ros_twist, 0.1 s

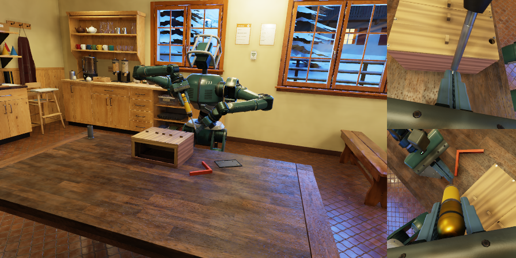R 427 4 1123, 8 45 -89, 82 -54 -20, 31. L 444 98 965, -11 -67 -73, -99 17 0, 1. Base. Camera 1799 502 1369, -92 -29 -27, -32 95 5

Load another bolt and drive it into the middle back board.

right_twist: {linear: {x: 0.000, y: 0.000, z: 0.000}, angular: {x: 0.00, y: 0.00, z: 0.00}}
right_gripper: {position: 0.000}
left_twist: {linear: {x: 0.000, y: 0.000, z: 0.000}, angular: {x: 0.00, y: 0.00, z: 0.00}}
left_gripper: {position: 0.010}
cmd_vel: {linear: {x: 0.000, y: 0.000}, angular: {z: 0.00}}
